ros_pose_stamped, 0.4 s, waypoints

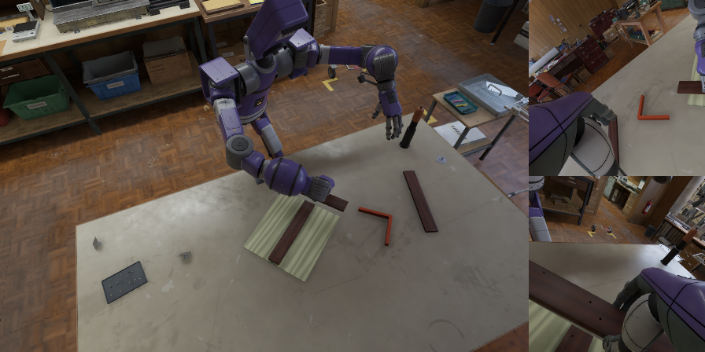R 549 -92 106, -9 -3 -100, -36 93 0, 42, tips 14 22 124, 20 78 126, 4 79 125, -13 80 122. L 554 208 293, 1 0 -100, -94 34 0, 96, tips 15 12 123, 21 -106 124, 4 -106 125, -13 -107 122. Base. Camera 1003 -626 1119, -51 33 -79, 60 80 -5
right_pose: {position: {x: 0.5494, y: -0.0924, z: 0.1059}, orientation: {x: 0.182, y: -0.982, z: 0.007, w: 0.049}}
right_gripper: {position: 0.0417}
right_thumb: {thumb_x: 0.0143, thumb_y: 0.0223, thumb_z: 0.1238}
right_index: {index_x: 0.0202, index_y: 0.0785, index_z: 0.1258}
right_middle: {middle_x: 0.0040, middle_y: 0.0795, middle_z: 0.1250}
right_ring: {ring_x: -0.0126, ring_y: 0.0798, ring_z: 0.1217}
left_pose: {position: {x: 0.5535, y: 0.2079, z: 0.2926}, orientation: {x: -0.576, y: 0.818, z: -0.001, w: 0.002}}
left_gripper: {position: 0.0960}
left_thumb: {thumb_x: 0.0150, thumb_y: 0.0120, thumb_z: 0.1231}
left_index: {index_x: 0.0211, index_y: -0.1057, index_z: 0.1242}
left_middle: {middle_x: 0.0040, middle_y: -0.1062, middle_z: 0.1253}
left_ring: {ring_x: -0.0125, ring_y: -0.1069, ring_z: 0.1215}
base: {forward: 0.0000, left: 0.0000, turn_left: 0.000}

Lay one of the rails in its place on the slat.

right_pose: {position: {x: 0.5591, y: -0.1101, z: 0.0602}, orientation: {x: 0.179, y: -0.981, z: 0.008, w: 0.069}}
right_gripper: {position: 0.0272}
right_thumb: {thumb_x: 0.0154, thumb_y: 0.0513, thumb_z: 0.1139}
right_index: {index_x: 0.0204, index_y: 0.0593, index_z: 0.1225}
right_middle: {middle_x: 0.0045, middle_y: 0.0724, middle_z: 0.1232}
right_ring: {ring_x: -0.0123, ring_y: 0.0756, ring_z: 0.1213}
base: {forward: -0.0002, left: 0.0002, turn_left: 0.000}
